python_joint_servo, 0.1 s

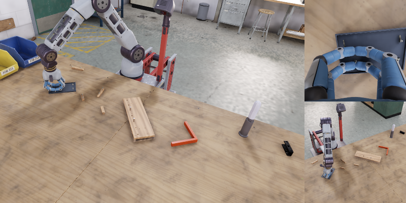R joints 23 31 102 -13 53 -143, 791 -247 5, -16 -13 -98, -62 78 0, 0, tips 18 -6 130, 18 5 130, -18 7 130, -18 -7 131. Torso joints 212. Base. Camera 1561 660 764, -75 -29 -59, -42 90 9
arm.servo_j([0.398, 0.534, 1.783, -0.225, 0.933, -2.494])
arm.gripper.move(0.000)
arm.move_thumb(0.018, -0.006, 0.130)
arm.move_index(0.018, 0.005, 0.130)
arm.move_middle(-0.018, 0.007, 0.130)
arm.move_ring(-0.018, -0.007, 0.131)
torso.move(0.212)
base.move(0.000, 0.000, 0.000)

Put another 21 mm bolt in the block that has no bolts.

arm.servo_j([0.397, 0.520, 1.773, -0.224, 0.958, -2.498])
arm.move_thumb(0.018, -0.001, 0.127)
arm.move_index(0.018, -0.002, 0.126)
arm.move_middle(-0.018, -0.001, 0.126)
arm.move_ring(-0.018, 0.002, 0.126)
